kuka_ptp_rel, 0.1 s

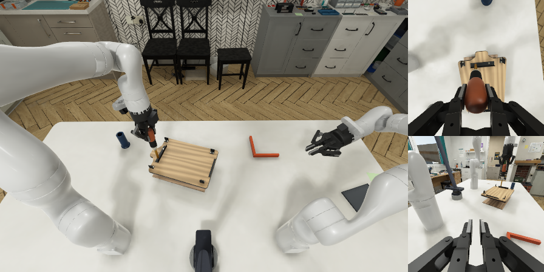R joints -70 67 -46 82 -8 103 132, 345 -446 968, -31 92 -23, 95 32 0, 13. L joints 32 7 14 107 -3 66 -84, 384 208 1028, 0 -2 -100, 92 -39 1, 34. Camera -84 -1 1581, 63 -1 -77, -1 -100 0

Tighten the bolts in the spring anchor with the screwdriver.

L: PTP_REL {A1 -0.03, A2 0.13, A3 -0.03, A4 0.27, A5 -0.04, A6 -0.39, A7 0.03}
L: GRIP(0.0)
